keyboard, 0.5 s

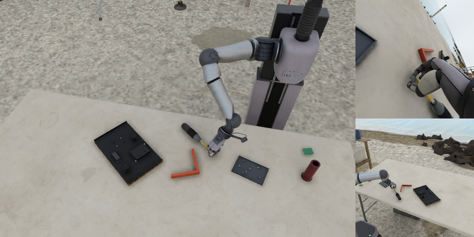R 161 1112 735, -4 100 6, -78 1 -63, 0, tips 16 34 90, 16 46 91, 5 37 57, -8 35 51. Base. Camera 1125, -1 76 65, 100 1 0

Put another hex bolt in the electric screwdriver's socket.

> a1 f2 w1 k1
